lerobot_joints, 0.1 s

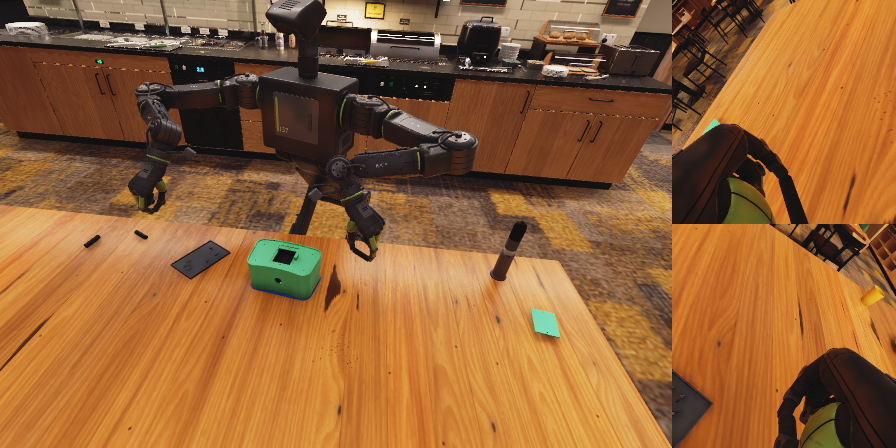R joints 84 56 -87 114 52 -72 66, 509 -219 159, -1 0 -100, 100 -4 -1, 0, tips 15 43 106, 19 51 108, 6 44 69, -10 41 61, -22 40 55. L joints 93 69 -104 132 55 -108 132, 369 360 147, 1 3 -100, -32 -95 -3, 30, tips 15 -15 124, 15 -76 125, 6 -45 63, -10 -43 56, -22 -42 51. Torso joints 386. Base. Camera 1037 582 748, -73 -33 -59, -44 90 5
{"right_j1.pos": 83.6, "right_j2.pos": 55.6, "right_j3.pos": -87.5, "right_j4.pos": 114.4, "right_j5.pos": 52.4, "right_j6.pos": -72.3, "right_j7.pos": 66.3, "right_grip.pos": 0, "right_thumb_x.pos": 15.1, "right_thumb_y.pos": 43.4, "right_thumb_z.pos": 106.5, "right_index_x.pos": 19.3, "right_index_y.pos": 50.7, "right_index_z.pos": 108.0, "right_middle_x.pos": 6.4, "right_middle_y.pos": 43.8, "right_middle_z.pos": 68.6, "right_ring_x.pos": -9.8, "right_ring_y.pos": 40.7, "right_ring_z.pos": 60.9, "right_little_x.pos": -21.6, "right_little_y.pos": 39.8, "right_little_z.pos": 55.4, "left_j1.pos": 93.4, "left_j2.pos": 69.4, "left_j3.pos": -104.1, "left_j4.pos": 132.4, "left_j5.pos": 55.1, "left_j6.pos": -108.3, "left_j7.pos": 132.1, "left_grip.pos": 32, "left_thumb_x.pos": 14.9, "left_thumb_y.pos": -14.9, "left_thumb_z.pos": 124.5, "left_index_x.pos": 15.1, "left_index_y.pos": -75.6, "left_index_z.pos": 125.1, "left_middle_x.pos": 6.4, "left_middle_y.pos": -44.8, "left_middle_z.pos": 62.6, "left_ring_x.pos": -9.8, "left_ring_y.pos": -42.7, "left_ring_z.pos": 55.8, "left_little_x.pos": -21.7, "left_little_y.pos": -42.2, "left_little_z.pos": 51.1, "t1.pos": 385.5, "forward.pos": 0.0, "left.pos": 0.0, "turn_left.pos": 0.0}

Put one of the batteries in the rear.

{"right_j1.pos": 85.9, "right_j2.pos": 55.8, "right_j3.pos": -86.3, "right_j4.pos": 114.7, "right_j5.pos": 54.9, "right_j6.pos": -74.0, "right_j7.pos": 65.3, "right_grip.pos": 0, "right_thumb_x.pos": 18.1, "right_thumb_y.pos": 50.4, "right_thumb_z.pos": 102.4, "right_index_x.pos": 20.3, "right_index_y.pos": 44.6, "right_index_z.pos": 104.0, "right_middle_x.pos": 6.3, "right_middle_y.pos": 43.8, "right_middle_z.pos": 68.5, "right_ring_x.pos": -9.8, "right_ring_y.pos": 40.6, "right_ring_z.pos": 60.9, "right_little_x.pos": -21.4, "right_little_y.pos": 39.8, "right_little_z.pos": 55.4, "left_j1.pos": 103.4, "left_j2.pos": 64.8, "left_j3.pos": -110.8, "left_j4.pos": 134.6, "left_j5.pos": 58.4, "left_j6.pos": -105.6, "left_j7.pos": 129.6, "left_grip.pos": 16, "left_thumb_x.pos": 15.4, "left_thumb_y.pos": -24.9, "left_thumb_z.pos": 123.2, "left_index_x.pos": 16.1, "left_index_y.pos": -65.3, "left_index_z.pos": 123.5, "left_middle_x.pos": 6.4, "left_middle_y.pos": -44.8, "left_middle_z.pos": 62.6, "left_ring_x.pos": -9.8, "left_ring_y.pos": -42.8, "left_ring_z.pos": 55.6, "left_little_x.pos": -21.4, "left_little_y.pos": -42.3, "left_little_z.pos": 51.2, "t1.pos": 367.0, "forward.pos": 0.1, "left.pos": -0.1, "turn_left.pos": 0.0}
